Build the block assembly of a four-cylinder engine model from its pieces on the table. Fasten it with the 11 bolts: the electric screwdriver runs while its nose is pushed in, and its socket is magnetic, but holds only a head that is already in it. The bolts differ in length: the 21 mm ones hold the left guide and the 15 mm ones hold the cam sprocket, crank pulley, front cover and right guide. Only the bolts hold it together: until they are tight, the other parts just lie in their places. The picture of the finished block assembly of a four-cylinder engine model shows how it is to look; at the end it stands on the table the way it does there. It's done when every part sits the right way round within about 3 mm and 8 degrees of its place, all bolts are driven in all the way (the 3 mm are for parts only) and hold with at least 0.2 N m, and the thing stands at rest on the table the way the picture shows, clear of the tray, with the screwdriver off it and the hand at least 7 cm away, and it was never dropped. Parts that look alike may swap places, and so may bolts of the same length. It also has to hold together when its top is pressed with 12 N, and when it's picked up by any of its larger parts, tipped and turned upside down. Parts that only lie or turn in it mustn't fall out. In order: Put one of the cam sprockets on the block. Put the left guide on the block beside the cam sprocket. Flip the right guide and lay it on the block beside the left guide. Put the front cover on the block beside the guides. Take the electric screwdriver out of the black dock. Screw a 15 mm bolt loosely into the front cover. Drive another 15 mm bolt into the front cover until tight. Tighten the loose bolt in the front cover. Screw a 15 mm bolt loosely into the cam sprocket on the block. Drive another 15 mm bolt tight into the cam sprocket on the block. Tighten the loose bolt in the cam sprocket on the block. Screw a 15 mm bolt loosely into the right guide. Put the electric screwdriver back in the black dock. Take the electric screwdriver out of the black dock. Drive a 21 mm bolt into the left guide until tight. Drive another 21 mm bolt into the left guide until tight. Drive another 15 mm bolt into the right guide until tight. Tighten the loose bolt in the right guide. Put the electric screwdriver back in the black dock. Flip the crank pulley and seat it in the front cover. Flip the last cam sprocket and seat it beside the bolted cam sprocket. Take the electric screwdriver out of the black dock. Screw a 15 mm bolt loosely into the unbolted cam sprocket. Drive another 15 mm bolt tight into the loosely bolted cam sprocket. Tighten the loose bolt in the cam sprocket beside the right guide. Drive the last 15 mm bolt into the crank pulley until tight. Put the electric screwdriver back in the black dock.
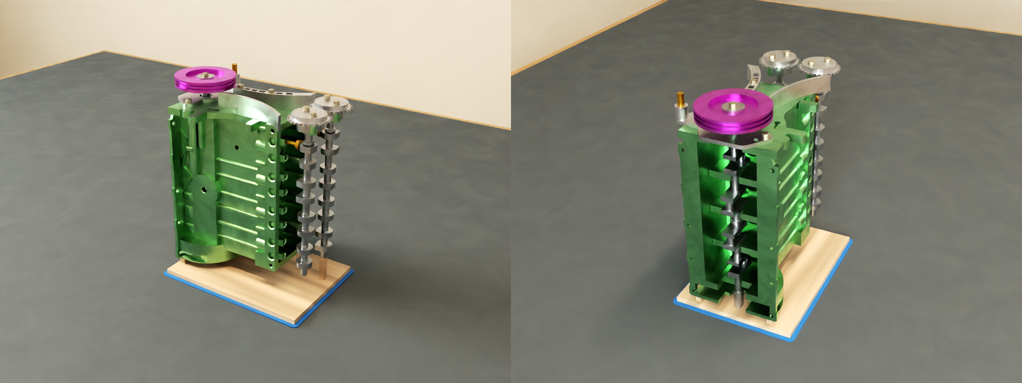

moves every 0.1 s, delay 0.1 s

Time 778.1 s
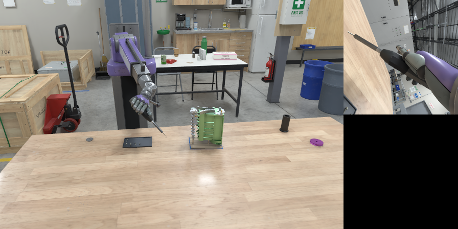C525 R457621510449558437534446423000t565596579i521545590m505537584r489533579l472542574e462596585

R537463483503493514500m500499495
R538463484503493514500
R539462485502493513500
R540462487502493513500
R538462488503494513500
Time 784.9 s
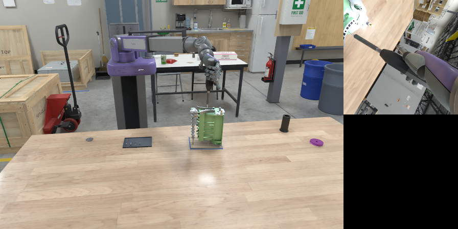C525 R534577498448543426585519451000t565596579i521545590m505537584r489533579l472542574e519549566

R499498501
hold
hold
hold
hold
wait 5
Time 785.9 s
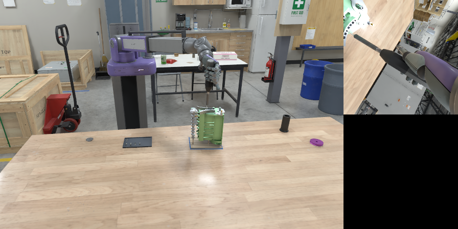C525 R534578498448543426585519451000t565596579i521545590m505537584r489533579l472542574e519549566

hold
hold
hold
hold
hold
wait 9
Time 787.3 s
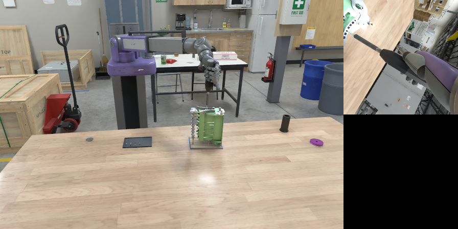C525 R534578498448543426585519451000t565596579i521545590m505537584r489533579l472542574e519549566

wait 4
R499499501
hold
R498499502
R498499502
R499499502
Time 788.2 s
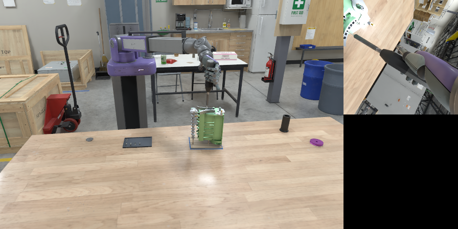C525 R534578498448543426585519451000t565596579i521545590m505537584r489533579l472542574e519550566

R499499501
R499499502
hold
R499499502
hold
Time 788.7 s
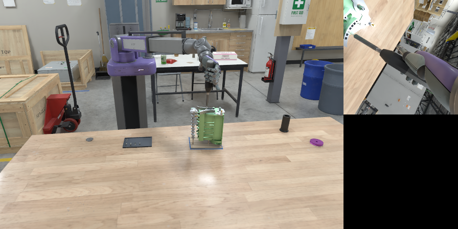C525 R534579498448543426585519451000t565596579i521545590m505537584r489533579l472542574e519550566

R499500502
hold
R499500502
hold
R498500501
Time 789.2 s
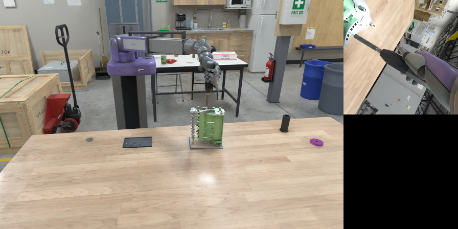C525 R534579498448543426585519451000t565596579i521545590m505536584r489533578l472542574e519551566

R499498501
hold
hold
hold
hold
hold
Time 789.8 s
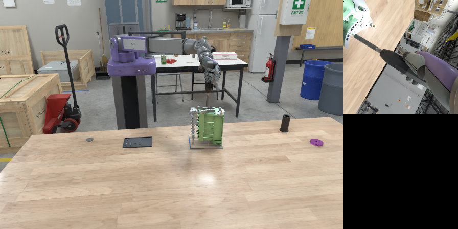C525 R534580498448543426585519451000t565596579i521545590m505536584r489533578l472542574e519551566

hold
hold
hold
hold
R499498501500499500500
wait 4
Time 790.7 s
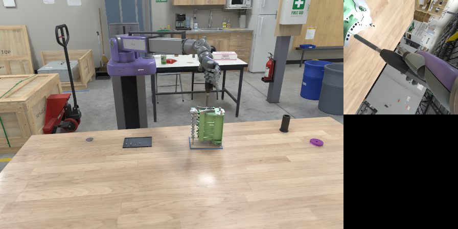C525 R534579498449543426585519452000t565596579i521545590m505536584r489533578l472542574e519551566

hold
hold
hold
hold
hold
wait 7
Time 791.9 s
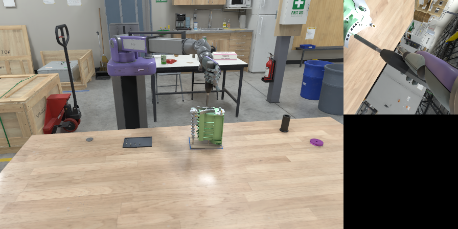C525 R534579498449543426585519452000t565596579i521545590m505536584r489533578l472542574e519551566

hold
hold
hold
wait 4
R498498500
R499497500
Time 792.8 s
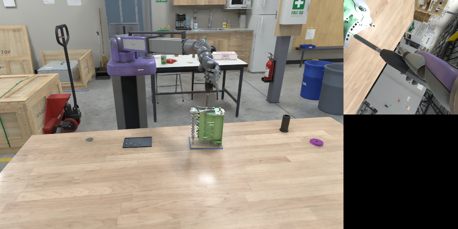C525 R534579498449543426585519452000t565596579i521545590m505536584r489533578l472542574e519551566

R499497500
hold
R499498500
hold
R499499500
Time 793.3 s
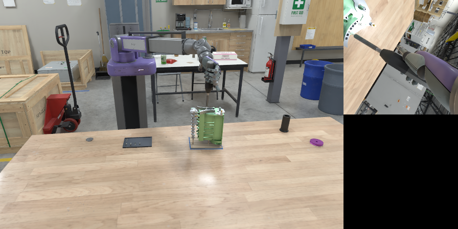C525 R534579498449543426585519452000t565596579i521545590m505536584r489533578l472542574e519551566

hold
R498499500
hold
R499499500
R499499500
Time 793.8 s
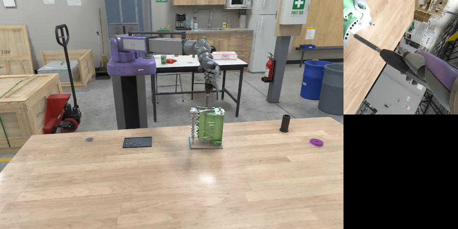C525 R534580497449543426585519452000t565596579i521545590m505536584r489533578l472542574e519551565

R499499500
hold
R499499500
hold
R499499501
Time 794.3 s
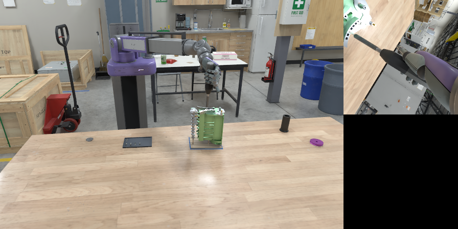C525 R534580497449543426585519452000t565596579i521545590m505536584r489533578l472542574e519552565

R499499503
hold
hold
R499498502
hold
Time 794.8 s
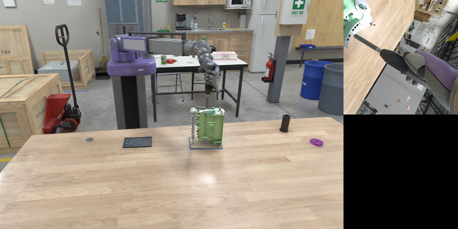C525 R534581497449543426585519452000t565596579i521545590m505536584r489533578l472542574e519552565

hold
hold
hold
hold
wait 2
R498497503
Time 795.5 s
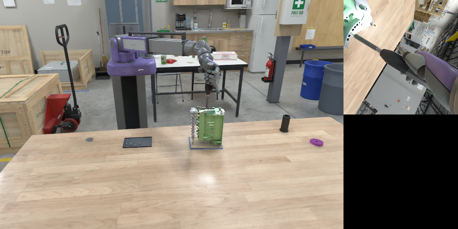C525 R534581497449543426585519452000t565596579i521545590m505536584r489533578l472542574e519552565

R498497506498500499500
R499496508496500499500
R499496508496500500500
R499496507496500500500
R499497507496500499500
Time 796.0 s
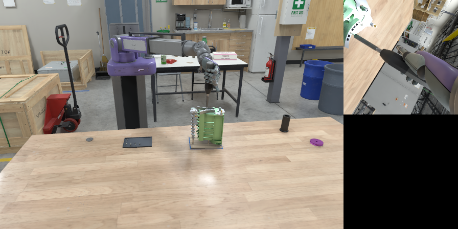C525 R534580500449539423586516451000t565596579i521545590m505536584r489533578l472542574e519554570

R499497508496500499500
R499497508496500500500
R499497508496500500500
R499497508496500500500
R499498508496500500500
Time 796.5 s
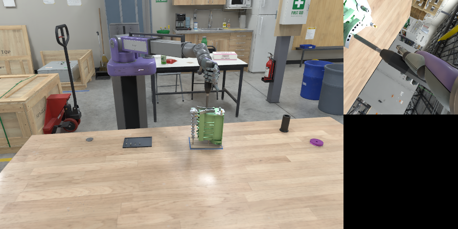C525 R534579503449533421586512450000t565596579i521545590m505536584r489533578l472542574e518556573

R499499506497500500500
R498500503
R498500501
hold
R499499501
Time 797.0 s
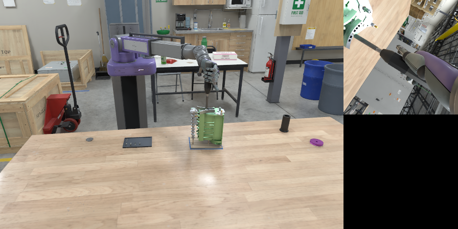C525 R534580504449530420586510449000t565596579i521545590m505536584r489533578l472542574e518559576

R498499501
R498500501
hold
R499498501
hold
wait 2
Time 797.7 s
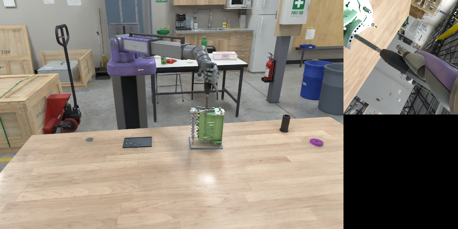C525 R534580504449530420586510449000t565596579i521545590m505536584r489533578l472542574e518559576

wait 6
R499499501500501499500
hold
R499500501
R499501501
Rm500499495l500499498
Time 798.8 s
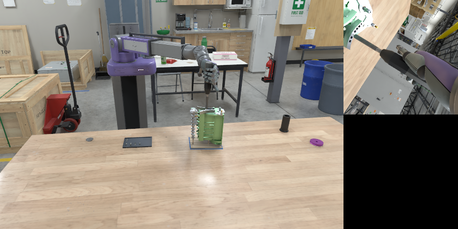C525 R534581504448530420585510449000t565596579i521545590m505536584r489533578l472542574e518559576

R499501500
R499501500
R499501500
R499501500i500498495
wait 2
Rm500499495
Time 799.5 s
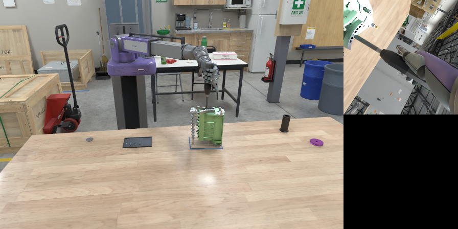C525 R534581504448531420585510449000t565596579i521545589m505536583r489533578l472541574e518559576

R499501501
hold
hold
R499501501
hold
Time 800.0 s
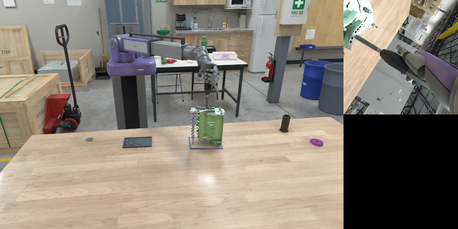C525 R534581504448531420585510449000t565596579i521545589m505536583r489533578l472541574e518560576

hold
hold
R499501500
hold
R499502501
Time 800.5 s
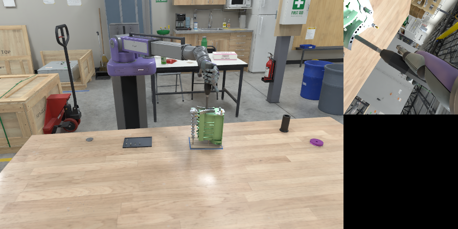C525 R534581504448531420585510449000t565596579i521545589m505536583r489533578l472541574e518560576

hold
hold
hold
hold
hold
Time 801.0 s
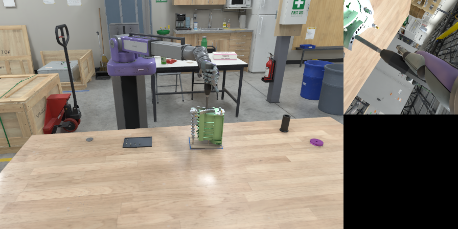C525 R534582504448531420585510449000t565596579i521545589m505536583r489533578l472541574e518560576

hold
R499502501
hold
hold
hold
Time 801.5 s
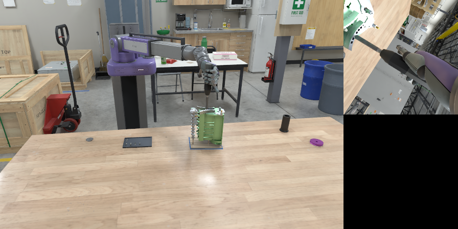C525 R534582504448531420585510449000t565596579i521545589m505536583r489533578l472541574e518560576

hold
R499502500
hold
hold
hold
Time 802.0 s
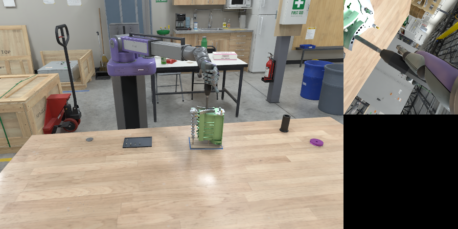C525 R534582504448531420585510449000t565596579i521545589m505536583r489533578l472541574e518560576

hold
hold
hold
hold
hold
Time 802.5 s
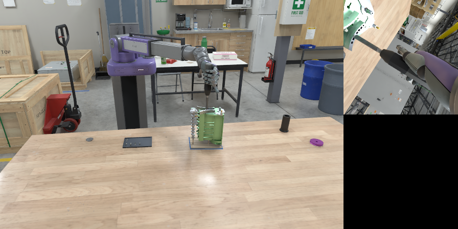C525 R534582504448531420585510449000t565596579i521545589m505536583r489533578l472541574e518560576

hold
hold
hold
hold
hold
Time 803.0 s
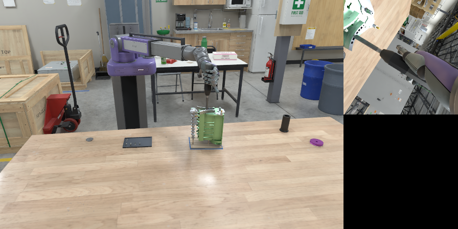C525 R534582504448531420585510449000t565596579i521545589m505536583r489533578l472541574e518560576

R499501501
hold
R499502501
hold
hold
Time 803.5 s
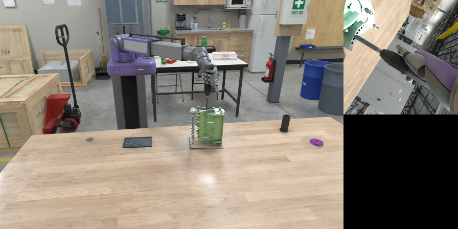C525 R534582504448531420585510449000t565596579i521545589m505536583r489533578l472541574e518561576

R499502500
hold
R499502500
hold
R499503500
